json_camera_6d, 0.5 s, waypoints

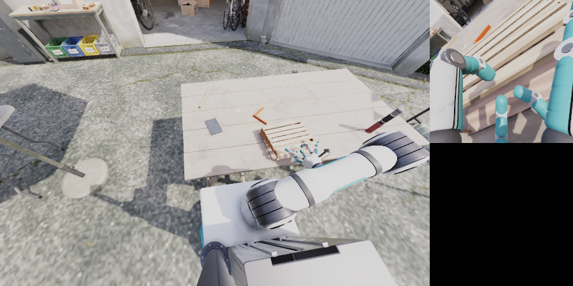R 551 36 931, -21 -64 74, 7 75 66, 36, tips 0 -27 133, 111 -36 131, 15 21 133, -15 21 133, -112 -36 129. Base. Head -8 58. Camera 1655, 0 -53 -85
{"arm": {"position": [0.551, 0.036, 0.931], "rotation": [0.975, -0.190, 0.113, 0.068, 0.747, 0.661], "gripper": 0.036, "thumb": [0.000, -0.027, 0.133], "index": [0.111, -0.036, 0.131], "middle": [0.015, 0.021, 0.133], "ring": [-0.015, 0.021, 0.133], "little": [-0.112, -0.036, 0.129]}, "base": [0.000, 0.000, 0.000], "head": [-0.140, 1.012]}

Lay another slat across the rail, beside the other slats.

{"arm": {"position": [0.555, 0.013, 0.880], "rotation": [0.969, -0.208, 0.135, 0.155, 0.933, 0.325], "gripper": 0.046, "thumb": [0.000, -0.031, 0.133], "index": [0.113, -0.037, 0.129], "middle": [0.018, 0.025, 0.133], "ring": [-0.018, 0.025, 0.133], "little": [-0.112, -0.036, 0.129]}, "base": [0.000, 0.000, 0.000], "head": [-0.143, 1.010]}
